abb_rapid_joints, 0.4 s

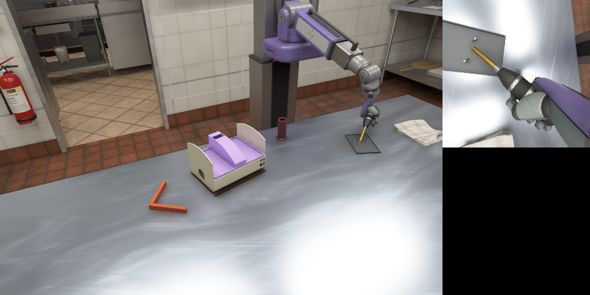R joints -3 73 81 14 -67 143, 641 84 36, 57 50 -65, -59 -30 -75, 0, tips 36 66 102, 19 32 76, 5 29 74, -9 26 68, -20 28 64. Torso joints 682. Base. Camera 1528 -959 711, -80 26 -53, 35 93 -6
MoveAbsJ [-2.9,72.5,81.1,13.7,-67.1,143.5], vmax, fine, tool0;
g_MoveTo 0.0;
Set_thumb [36.1,65.6,101.6];
Set_index [19.1,31.6,76.4];
Set_middle [5.3,28.6,73.9];
Set_ring [-8.6,26.0,68.4];
Set_little [-20.4,28.4,64.3];
Set_torso [681.8];
Set_base [0.0,0.0,0.0];

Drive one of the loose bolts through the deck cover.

MoveAbsJ [-0.5,73.1,96.3,13.7,-68.2,141.4], vmax, fine, tool0;
Set_thumb [34.1,73.2,96.5];
Set_index [18.4,29.8,51.8];
Set_middle [5.8,29.0,71.5];
Set_ring [-8.5,29.1,53.8];
Set_little [-16.3,29.7,60.2];
